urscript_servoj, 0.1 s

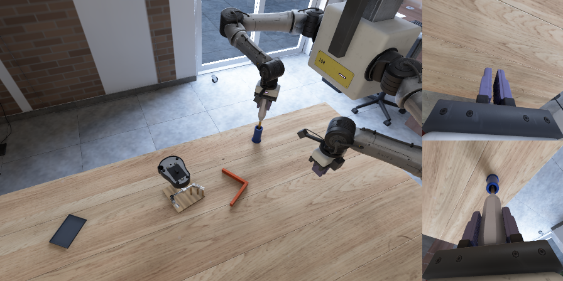R joints 91 25 -102 124 85 -80 55, 369 -43 989, 0 0 -100, 71 -71 0, 34. L joints 70 73 -72 126 85 -92 149, 399 349 1020, 0 0 -100, -99 -13 0, 8. Torso joints 362. Base. Camera 941 664 1701, -28 -62 -73, -92 39 2
servoj([1.5959, 0.4290, -1.7799, 2.1643, 1.4804, -1.4003, 0.9590]) # right
rq_move(163) # right
servoj([1.2275, 1.2796, -1.2635, 2.1945, 1.4806, -1.6060, 2.5950]) # left
rq_move(233) # left
set_torso([0.362])
set_base([0.000, 0.000, 0.0000])

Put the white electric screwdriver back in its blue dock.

servoj([1.5429, 0.4200, -1.8180, 2.1434, 1.4091, -1.3757, 0.9613]) # right
rq_move(255) # right
servoj([1.2276, 1.2785, -1.2635, 2.1930, 1.4815, -1.6064, 2.5944]) # left
rq_move(231) # left
